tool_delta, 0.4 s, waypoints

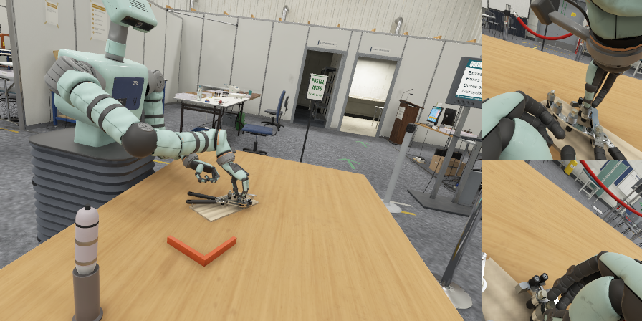R 49 398 869, 11 99 2, 74 -7 -67, 6, tips 12 31 104, 20 50 105, 5 47 104. L -62 395 924, 27 50 -82, -95 0 -31, 4, tips 15 -27 90, 15 -52 91, 5 -36 62. Base. Camera 449, 4 30 95, 99 -14 0

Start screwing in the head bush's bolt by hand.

R501500500500500489506t500497500i500502500m500504500 L500500500500500500499t500500500i500500500m500500499 B500500500
